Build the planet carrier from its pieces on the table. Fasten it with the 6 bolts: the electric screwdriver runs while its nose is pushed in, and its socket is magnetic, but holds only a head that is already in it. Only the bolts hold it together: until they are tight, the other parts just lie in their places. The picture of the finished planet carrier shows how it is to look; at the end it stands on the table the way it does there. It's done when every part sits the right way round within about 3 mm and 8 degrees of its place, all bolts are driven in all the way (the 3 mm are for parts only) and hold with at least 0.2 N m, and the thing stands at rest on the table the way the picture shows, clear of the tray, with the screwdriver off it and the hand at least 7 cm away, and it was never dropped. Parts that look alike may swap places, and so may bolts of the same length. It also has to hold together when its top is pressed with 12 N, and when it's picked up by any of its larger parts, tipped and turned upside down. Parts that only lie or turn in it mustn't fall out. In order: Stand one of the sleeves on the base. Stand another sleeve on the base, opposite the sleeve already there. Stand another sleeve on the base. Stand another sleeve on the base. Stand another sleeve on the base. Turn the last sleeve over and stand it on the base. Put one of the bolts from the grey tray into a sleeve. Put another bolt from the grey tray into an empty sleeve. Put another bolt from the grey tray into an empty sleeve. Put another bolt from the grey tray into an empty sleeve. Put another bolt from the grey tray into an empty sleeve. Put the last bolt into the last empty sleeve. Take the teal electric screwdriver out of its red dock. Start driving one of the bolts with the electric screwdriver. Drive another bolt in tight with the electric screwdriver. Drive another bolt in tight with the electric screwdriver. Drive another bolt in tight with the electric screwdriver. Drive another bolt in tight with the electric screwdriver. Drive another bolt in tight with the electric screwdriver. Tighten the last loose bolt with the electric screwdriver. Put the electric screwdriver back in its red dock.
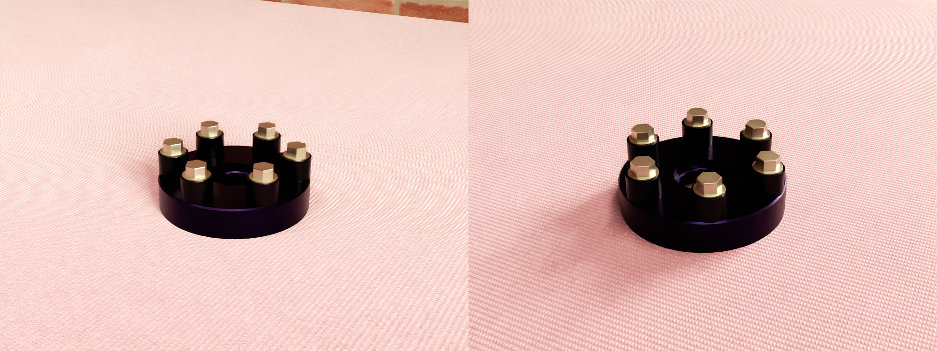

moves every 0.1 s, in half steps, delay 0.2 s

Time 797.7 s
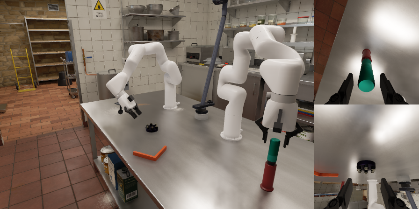C518 R463621573563574475537500593060e488518652 L608592422500600500415500553056e616505525

R474464511 L499454502
R477472508 L500464500
R489484503 L502482501
hold
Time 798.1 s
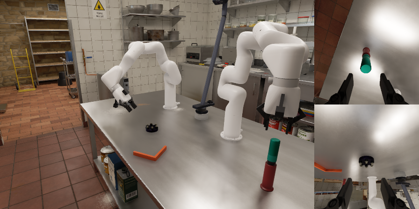C518 R455611576563574475537500593060e488517654 L608579422499600499415500553056e622505528

hold
hold
R500500500
hold
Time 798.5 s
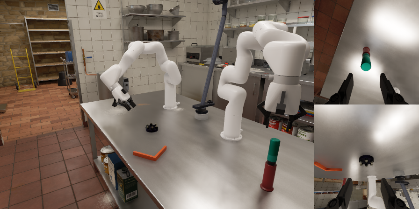C518 R454610576563573476536500593060e488518654 L608578422500600500415500553056e622505528

hold
hold
hold
hold
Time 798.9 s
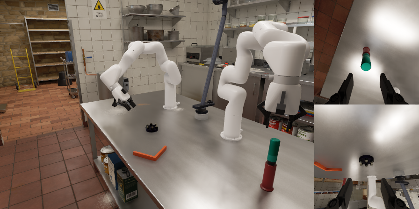C518 R454610576563573476536500593060e487518654 L608578422500600500415500553056e622505528

hold
hold
hold
hold
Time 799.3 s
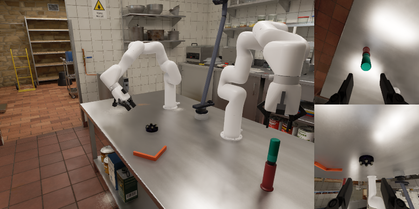C518 R454610576563573476536500593060e487518654 L608578422500600500415500553056e622505528

done
